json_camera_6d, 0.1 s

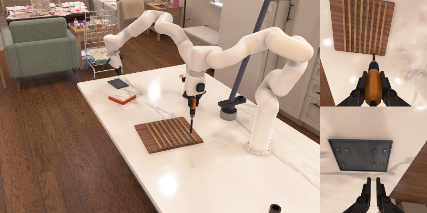R -305 -256 2277, 17 79 58, -62 -38 69, 11. L 165 -23 1544, -4 87 50, 89 -20 41, 27. Camera 1740, 2 -87 -49
{"right": {"position": [-0.305, -0.256, 2.277], "rotation": [-0.769, 0.477, -0.425, -0.616, -0.378, 0.691], "gripper": 0.011}, "left": {"position": [0.165, -0.023, 1.544], "rotation": [-0.455, -0.460, 0.763, 0.890, -0.196, 0.412], "gripper": 0.027}}

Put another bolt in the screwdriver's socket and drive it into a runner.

{"right": {"position": [-0.304, -0.239, 2.290], "rotation": [-0.769, 0.478, -0.424, -0.616, -0.377, 0.691], "gripper": 0.011}, "left": {"position": [0.166, -0.015, 1.549], "rotation": [-0.455, -0.459, 0.763, 0.890, -0.197, 0.412], "gripper": 0.001}}
